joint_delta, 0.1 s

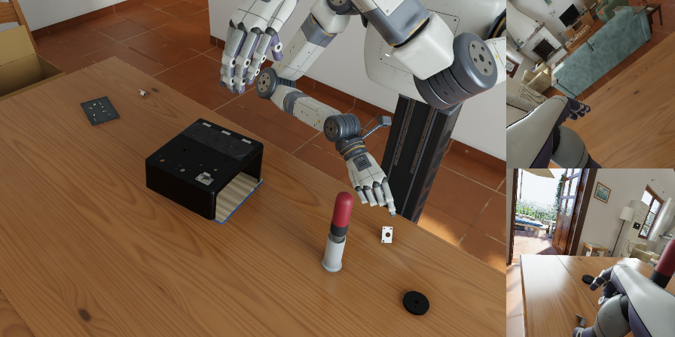R joints 17 30 -67 124 15 -36 40, 318 107 847, -3 57 -82, 67 63 41, 43, tips 15 7 124, 15 86 125, 6 44 74, -10 40 66, -22 39 59. L joints 99 -5 -48 63 42 -110 49, 618 -57 1278, 0 0 -100, -100 0 0, 96, tips 15 12 123, 21 -106 124, 4 -106 125, -13 -107 122, -28 -104 102. Torso joints 705. Base. Camera 1074 361 1611, -55 -51 -66, -68 74 0

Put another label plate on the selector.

R495496498497496504499501t500500500i500500500m500500500r500500500l500500500
